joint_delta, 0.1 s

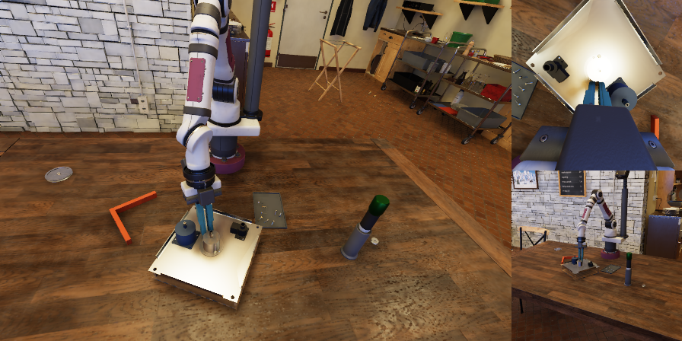R joints 15 29 120 14 24 -58, 382 -69 836, 22 7 -97, 32 -95 0, 6. Camera 755 -66 1329, -75 20 -62, 17 98 11

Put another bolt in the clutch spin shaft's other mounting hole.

R500503501507495495494
